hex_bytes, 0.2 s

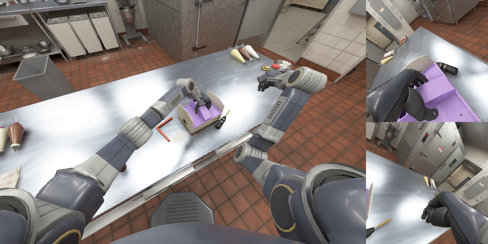R 380 386 486, 5 95 29, 17 -30 94, 0, tips 15 67 112, 20 41 120, 5 40 118, -10 43 56, -21 42 51. L 119 560 506, 1 100 -1, -88 0 -47, 69, tips 15 -4 124, 21 -89 125, 4 -89 125, -13 -90 121, -28 -91 109. Base. Camera 674, 0 80 59, 100 0 0

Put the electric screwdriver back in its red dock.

800800800800800800FFF8008008008008008008008008008008008008008008007FD7FE7CB800800800464800800800800800800800800800800800800800800800800800800
